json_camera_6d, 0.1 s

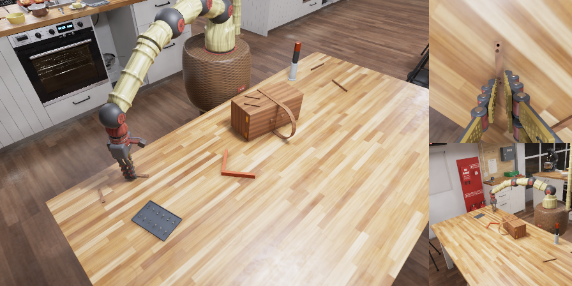R -327 116 1087, 2 74 68, -7 67 -73, 10. Base. Camera 1587, -2 -74 -67
{"arm": {"position": [-0.327, 0.116, 1.087], "rotation": [0.997, 0.035, -0.064, -0.071, 0.675, -0.734], "gripper": 0.010}, "base": [0.000, 0.000, 0.000]}

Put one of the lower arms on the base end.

{"arm": {"position": [-0.326, 0.115, 1.086], "rotation": [0.997, 0.035, -0.064, -0.071, 0.674, -0.735], "gripper": 0.000}, "base": [0.000, 0.000, 0.000]}
